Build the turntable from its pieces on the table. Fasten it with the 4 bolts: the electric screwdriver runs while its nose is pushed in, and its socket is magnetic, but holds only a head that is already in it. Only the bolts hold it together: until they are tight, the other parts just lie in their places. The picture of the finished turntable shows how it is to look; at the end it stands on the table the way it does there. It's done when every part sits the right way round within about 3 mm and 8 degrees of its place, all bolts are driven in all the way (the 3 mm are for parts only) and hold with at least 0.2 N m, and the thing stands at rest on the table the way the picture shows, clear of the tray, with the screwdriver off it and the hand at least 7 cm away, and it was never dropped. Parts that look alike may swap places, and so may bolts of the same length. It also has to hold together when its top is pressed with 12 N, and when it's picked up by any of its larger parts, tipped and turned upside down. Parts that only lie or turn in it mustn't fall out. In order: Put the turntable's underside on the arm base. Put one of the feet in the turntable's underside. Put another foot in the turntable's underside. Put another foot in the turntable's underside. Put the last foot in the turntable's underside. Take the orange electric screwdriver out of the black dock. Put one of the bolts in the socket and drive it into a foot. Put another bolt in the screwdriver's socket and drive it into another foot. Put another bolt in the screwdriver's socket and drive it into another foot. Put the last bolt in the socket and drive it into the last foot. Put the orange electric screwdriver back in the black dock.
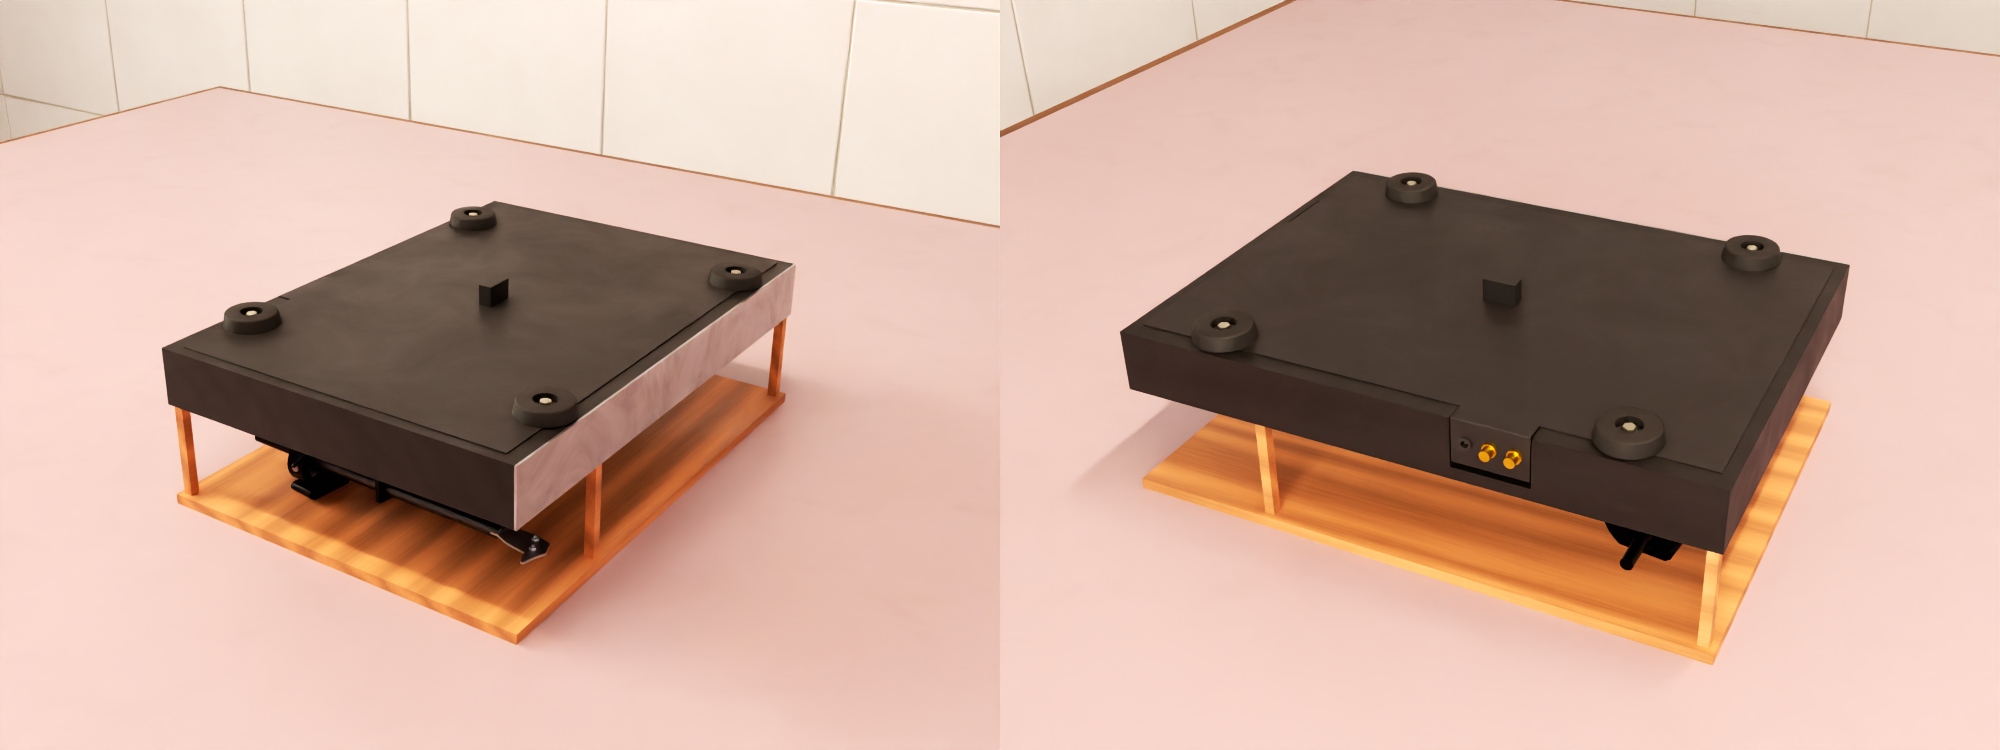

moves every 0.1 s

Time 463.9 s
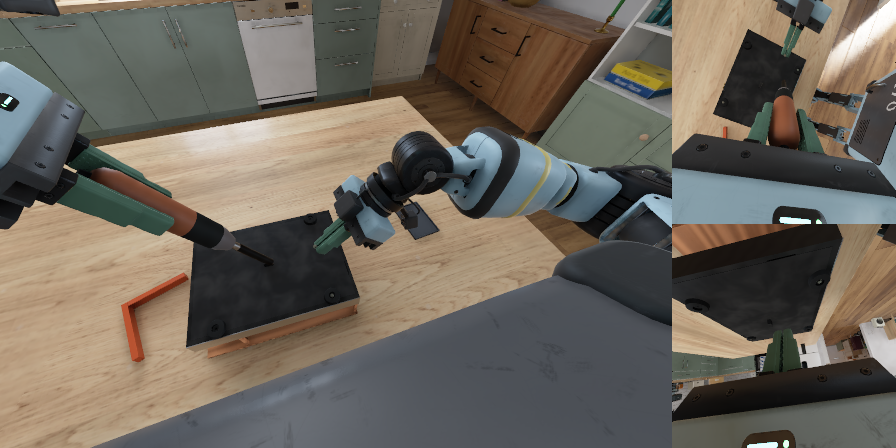C553 R495591304431569479531502405002e610564306 L462545288543589514545493411032e379530243 E482553

R465485470495500511500
R472498480497500507500
R481506490
R492505496
hold
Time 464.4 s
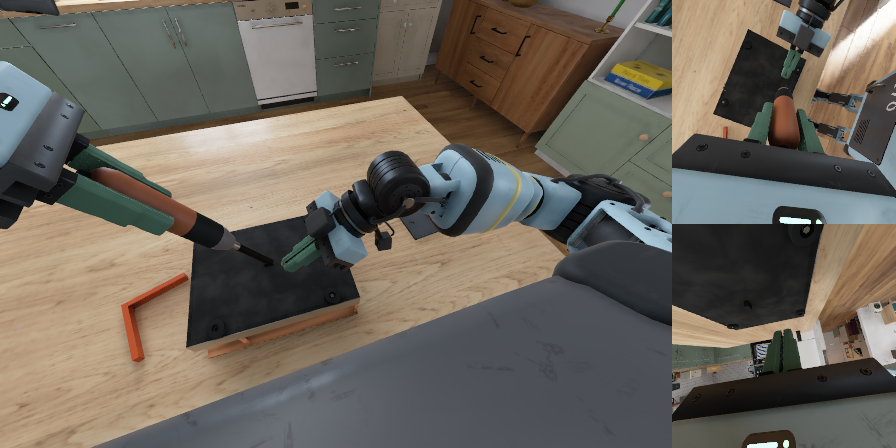C553 R485590296426563476531501405002e601570308 L462545288543589514545493411032e379530243 E482553

R501500500
hold
hold
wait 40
L504502502
L509507504
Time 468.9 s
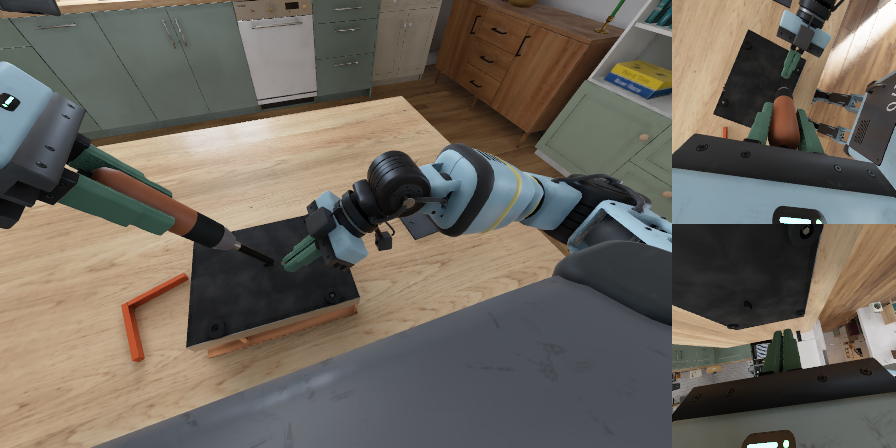C553 R485590296426563476531501405002e601570308 L462546289543589514545493411032e379530244 E482553

L510507504
L506503502
L502500500
hold
hold
hold
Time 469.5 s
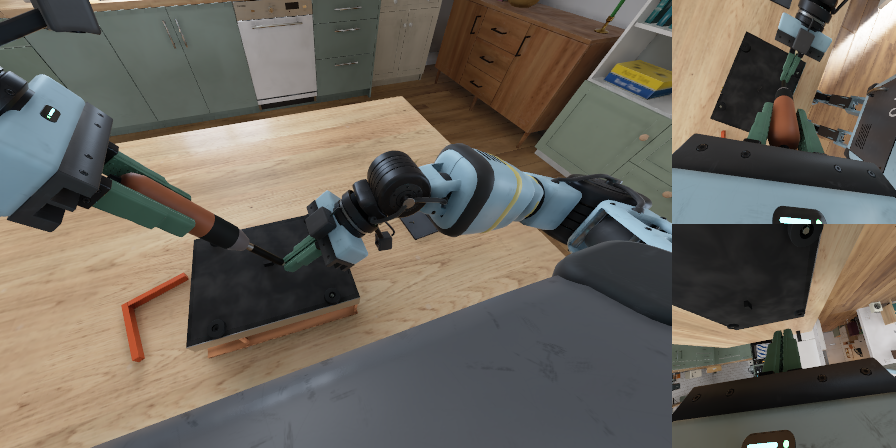C553 R485590296426563476531501405002e601570308 L465548290543589514545493411032e381530246 E482553

hold
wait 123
L500500500
L500501501
L501501501
L501501500
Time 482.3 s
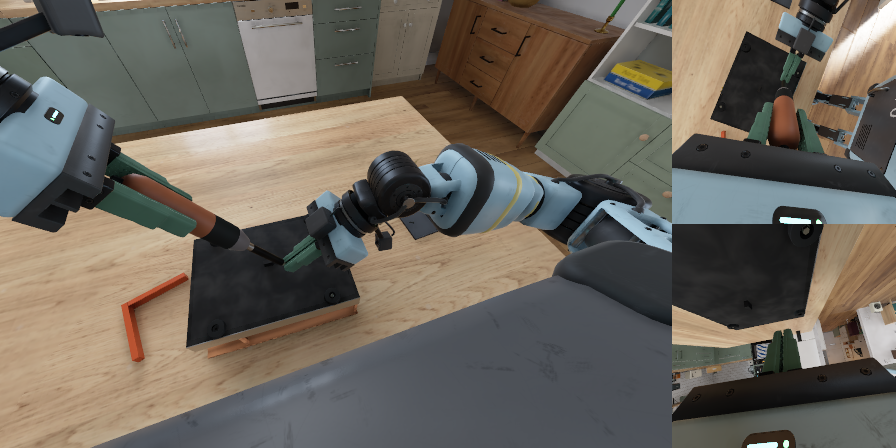C553 R485590296426563476531501405002e601570308 L465549290543589514545493411032e381531246 E482553

L501501500
R500499500 L501502500
L501503500
L502503500
L502503500
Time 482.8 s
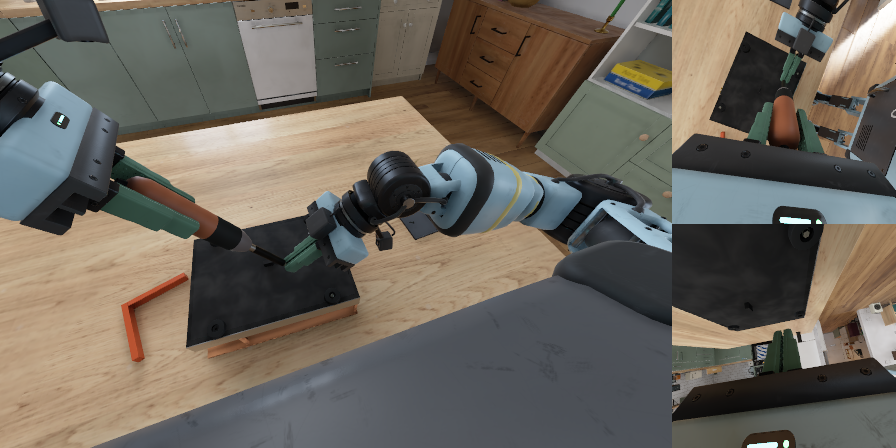C553 R485590296426563477531501405002e601570308 L465549290543589515545493411032e381531246 E482553

L502504500
L502504500
L502504500
L502505500
hold
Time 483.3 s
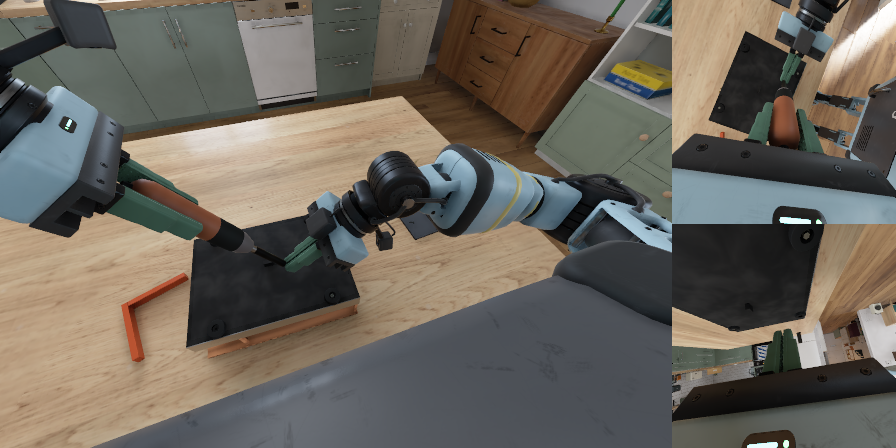C553 R485590297426564477531501405002e601570308 L466550290543589514545492411032e381532247 E482553

hold
L501503500
hold
L501502500
L501501500499497500500
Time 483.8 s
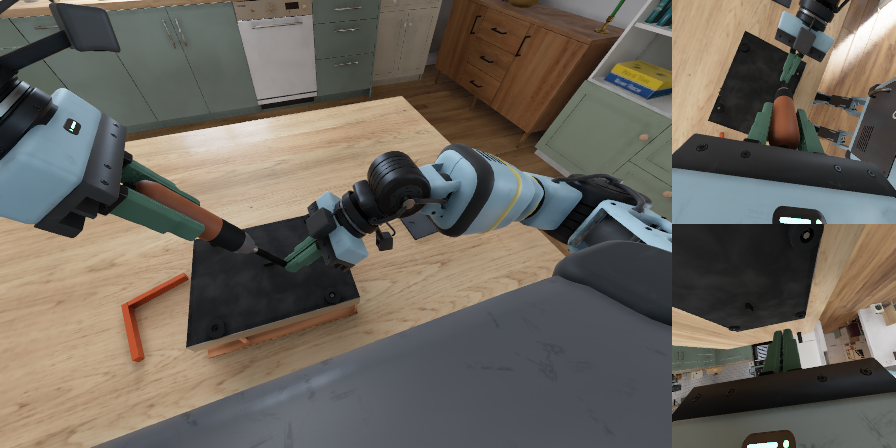C553 R485590297426564477530501405000e602570308 L466551290543589514545493411032e381532247 E482553

L500500500497494499500
R498498499 L501499500497492498500
L501499500497491497500
R500500500500500500500 L500499500502503500500
hold
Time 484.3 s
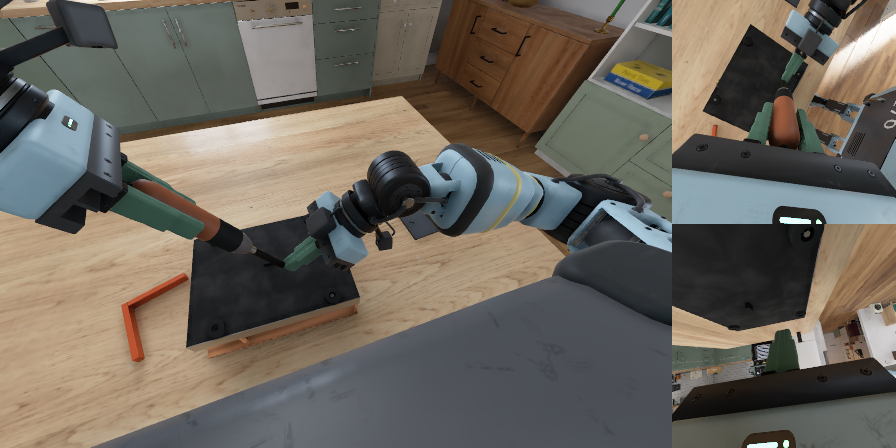C553 R485590297426563477531501405000e601570308 L466550290542590514551490415032e381531247 E482553

L501500500501503500500
hold
hold
hold
hold
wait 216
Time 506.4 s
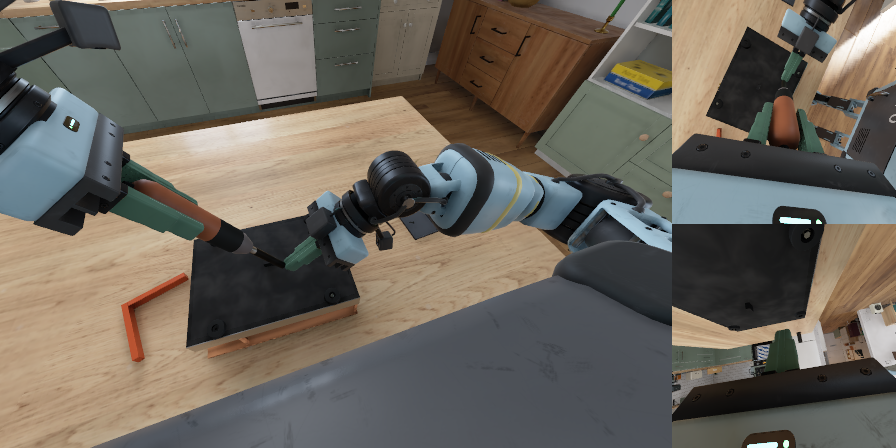C553 R485590297426564477531501405000e601570308 L466550290542590514549491414032e381531247 E482553

R500500500500500500514
hold
hold
hold
hold
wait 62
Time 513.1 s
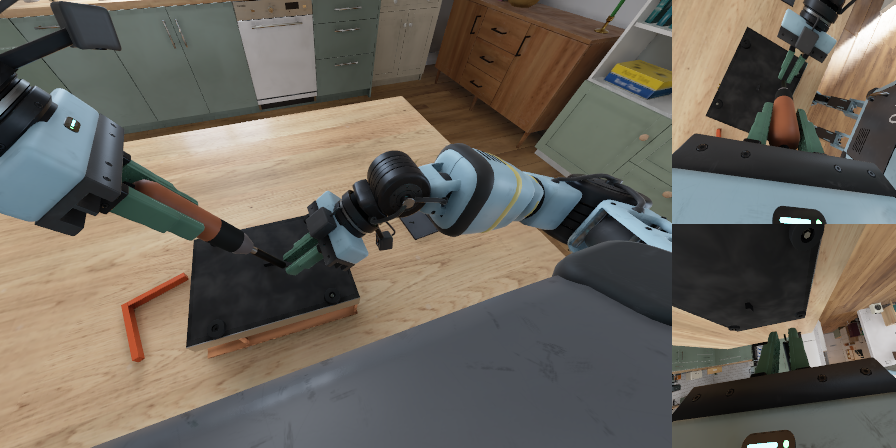C553 R485590297426564477531501405014e601570308 L466550290542590514549490414032e381531247 E482553

hold
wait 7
R502498500 L499498500
R506495501 L497493499
R513492505501500499506 L493490496500500502500
R524496513503498497500 L485497486498501510500
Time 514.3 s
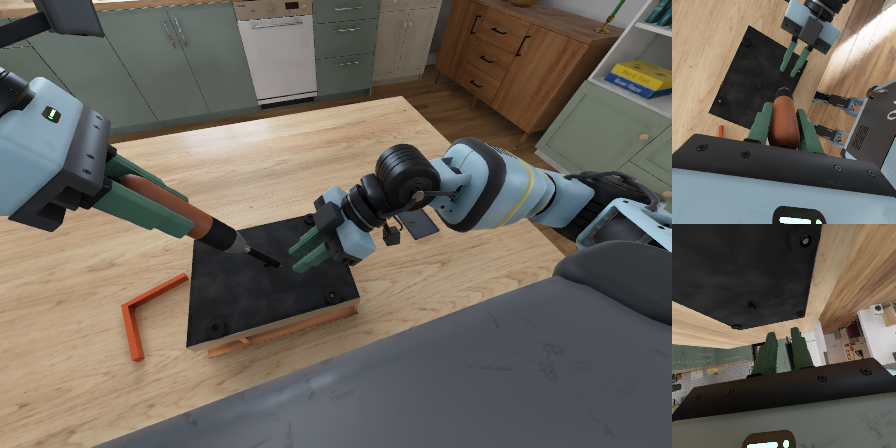C553 R489588298427565477531501405020e604568308 L463548289539591513549492413032e381530246 E482553

R533503520506496494500 L478508476495502518500
R538513528509494491500 L474517470492503525500
R540520533511493488500 L475522470491504527500
R540523533512492487500 L484522480494503519500e504492504
R540523533511491487500 L492519490497501509500e501495500
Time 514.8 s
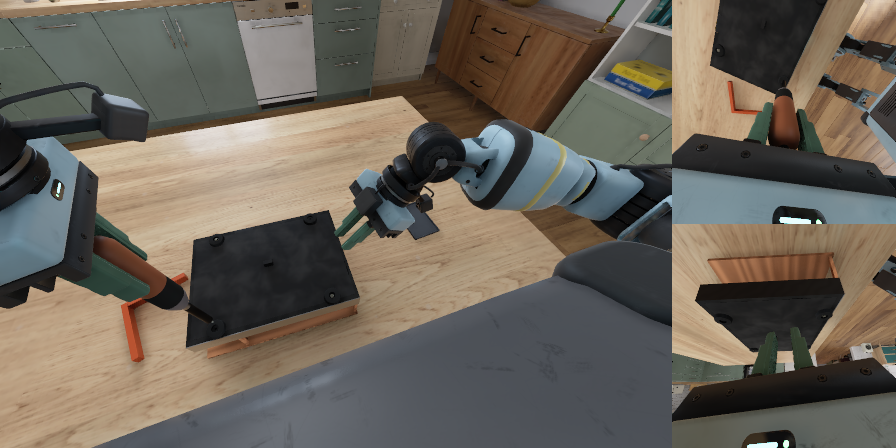C553 R510596314444581483544511411020e614562304 L452558276502600501547500412032e382524247 E482553

R541522533511491486500 L497511495499500503500
R542521533511491486500 L499502499500500501500
R542523533510490486500e507491497 L500499500
R541523534509490486500
R541521534509490486500
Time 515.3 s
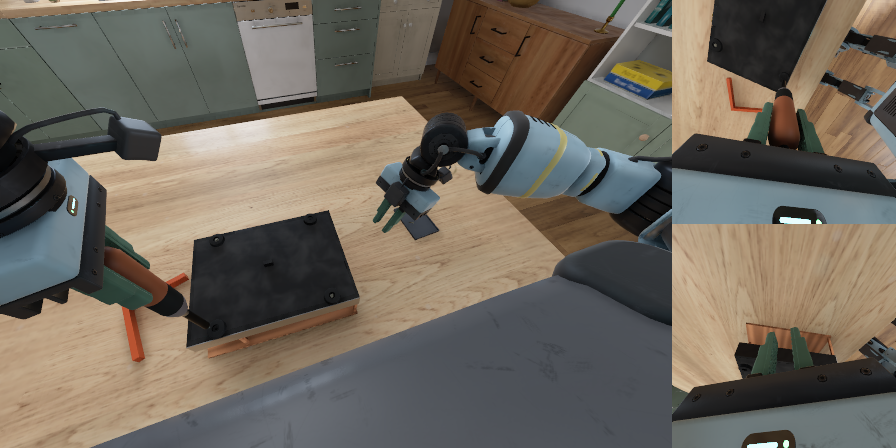C553 R532609332468594490562513423020e618558302 L452560275500600501547501412032e382524247 E482553

R542521532508490486500
R542521532508490486500
R540521532507490485500
R539520532507490485500
R535519530506490487500
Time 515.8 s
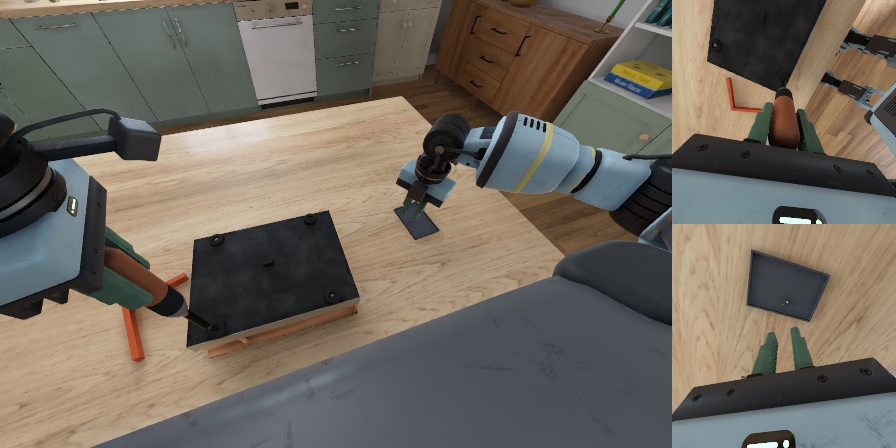C553 R554620349495600500578504438020e618558302 L452560275500600501547501412032e382524247 E482553

R523521521504493492500
R510521511502497496500
R502514504
hold
hold
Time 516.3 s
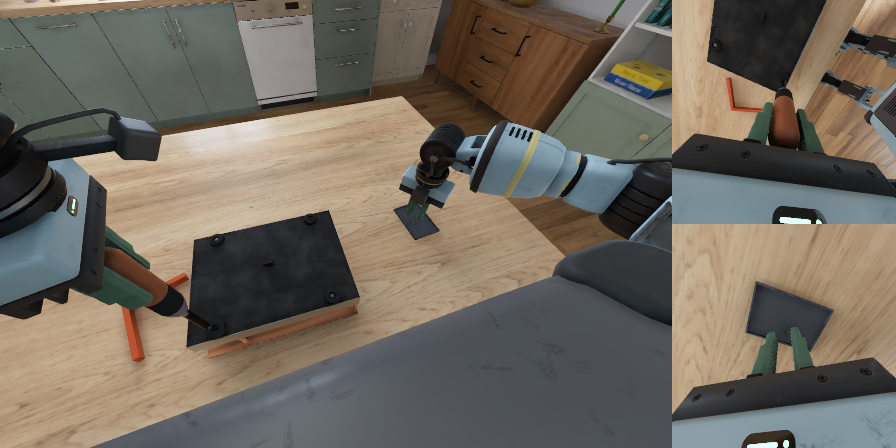C553 R558627354501600502581500442020e616560303 L452560275500600501547501412032e382524247 E482553

hold
hold
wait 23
L500500500
L502506501
L503512502
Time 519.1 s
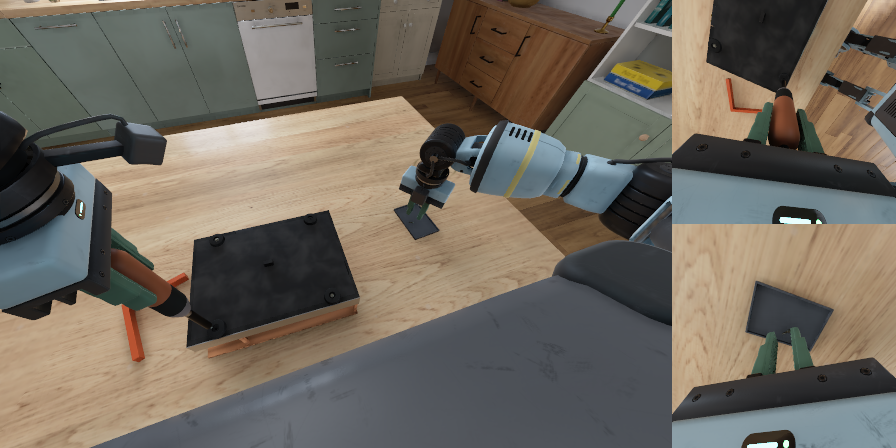C553 R558627354501600502581501442020e616560303 L452562276500600501547501412032e382524247 E482553

L502510502
hold
hold
L500499500
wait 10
L500499499
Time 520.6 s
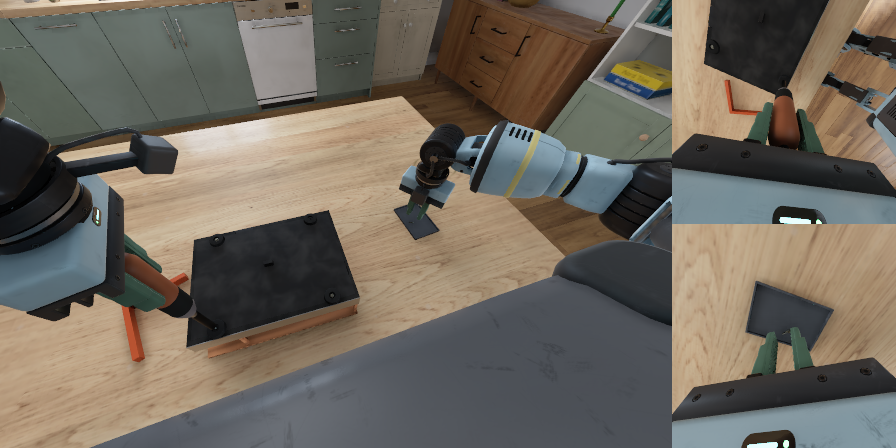C553 R558627354501600502581501442020e616560303 L453564276500600501547501412032e382526248 E482553

L500500499
hold
L500501500
L500501500
hold
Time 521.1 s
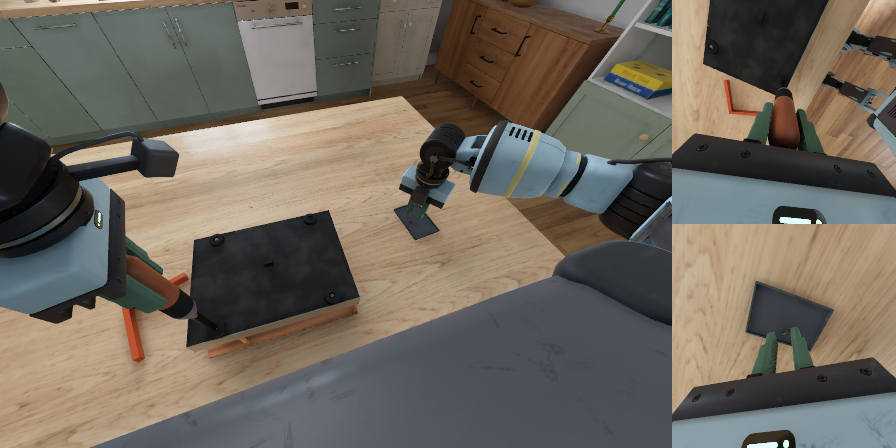C553 R558627354501600502581501442020e616560303 L453565276501600501547501412032e382526247 E482553

L500500499
hold
L501501500
hold
hold
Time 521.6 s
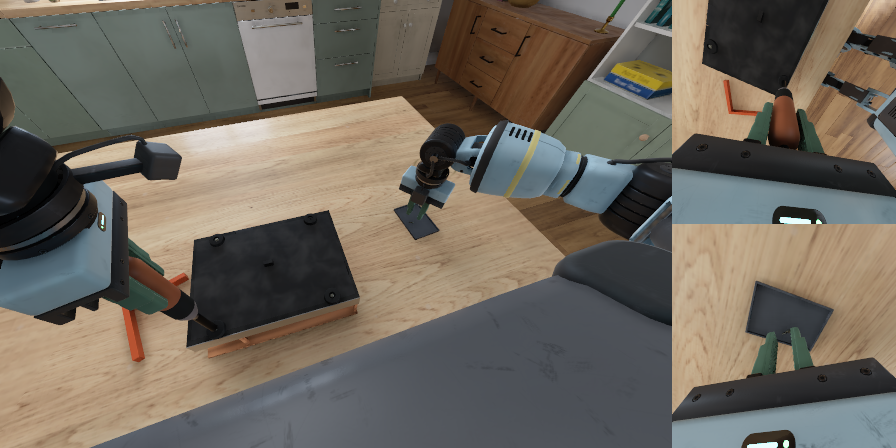C553 R558627354501600502581501442020e616560303 L453566276500600501547501412032e382527248 E482553

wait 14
L500498500
hold
L500500501
L500501501
L500501500
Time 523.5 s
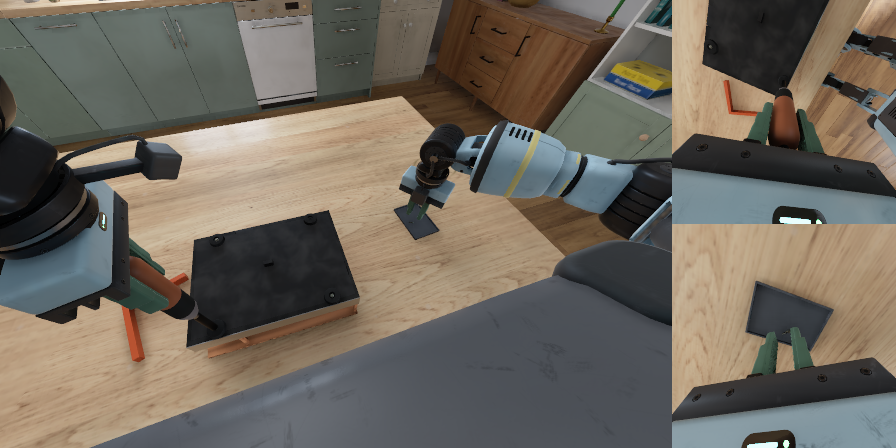C553 R558627354501600502581501442020e616560303 L453566276500600501547501412032e382527248 E482553

L500501500
L500501500
hold
L500500500
L500501500
L500499500
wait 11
L500501500
L500503500
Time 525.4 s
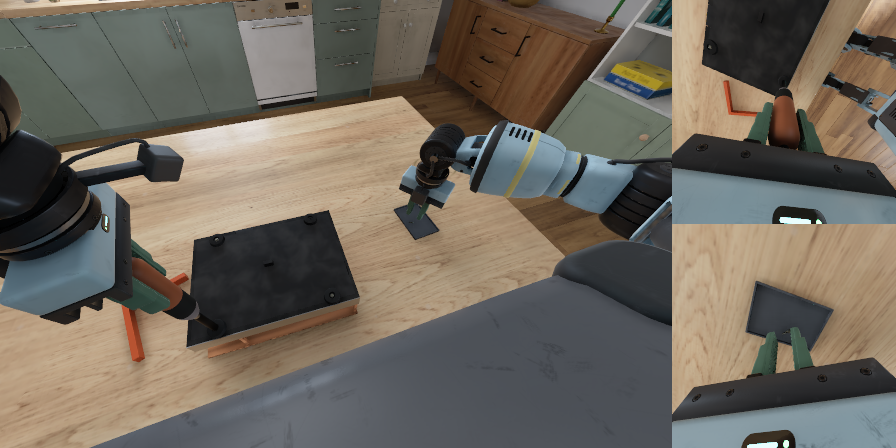C553 R558627354501600502581501442020e616560303 L453567276500600501547501412032e382527248 E482553

L500505500
hold
hold
L500503500
L500504499
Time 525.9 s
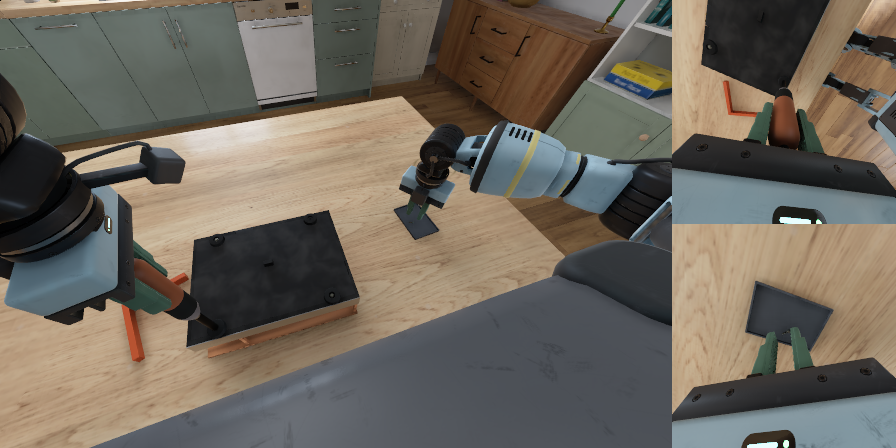C553 R558627354501600502581501442020e616560303 L453567276500600501547501412032e382528248 E482553

hold
hold
L500503500
L500504500
hold
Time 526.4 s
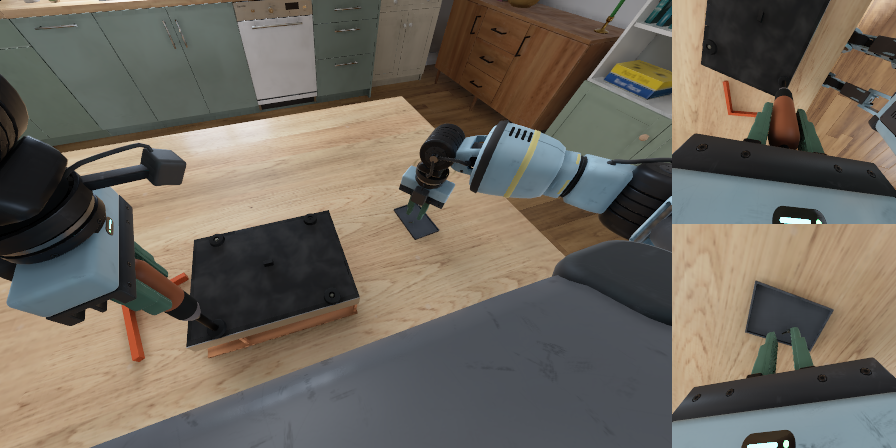C553 R558627354501600502581501442020e616560303 L453568276500600501547501412032e382528248 E482553

hold
hold
L500504500
hold
hold
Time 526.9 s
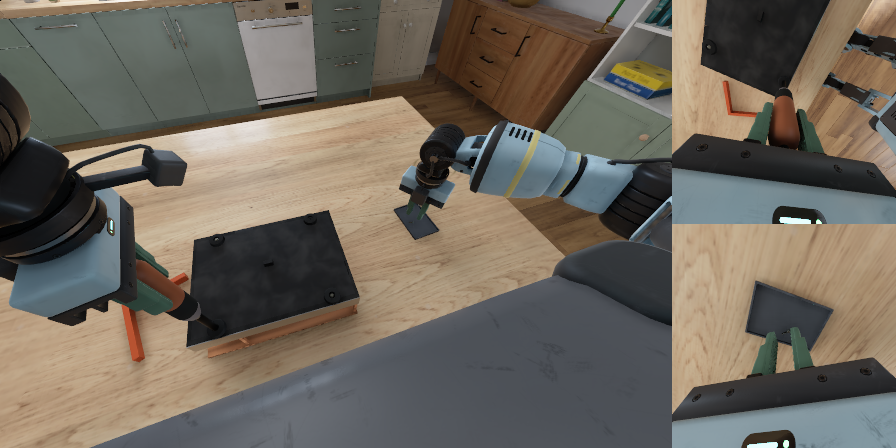C553 R558627354501600502581501442020e616560303 L453568276500600501547501412032e382528248 E482553

hold
L500504500
hold
hold
L500504499
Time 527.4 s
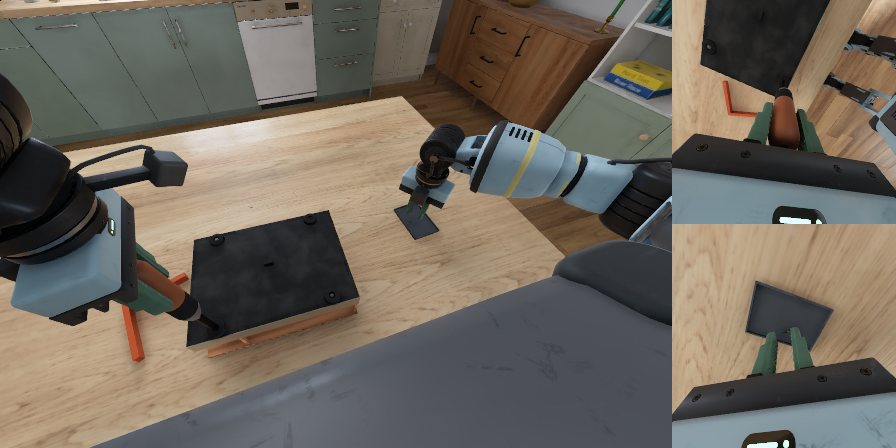C553 R558627354501600502581501442020e616560303 L453568276500600501547501412032e382528248 E482553

hold
L500504500
hold
hold
hold
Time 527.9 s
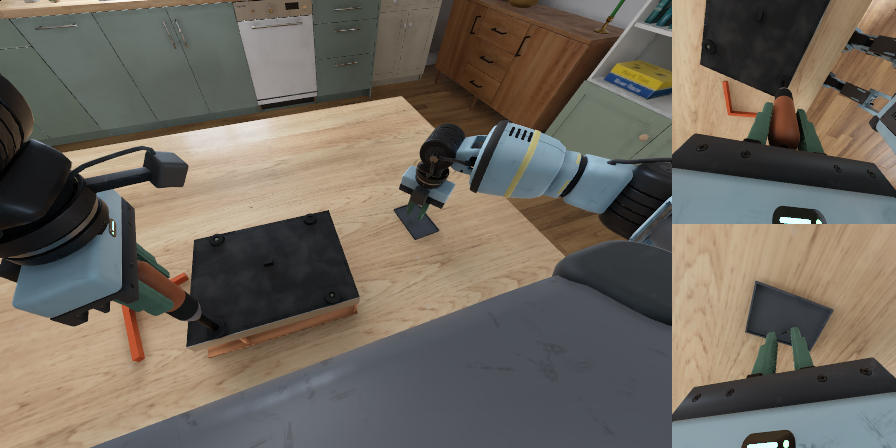C553 R558627354501600502581501442020e616560303 L453568276500600501547501412032e382528248 E482553

L500504500
hold
hold
L500504499
hold
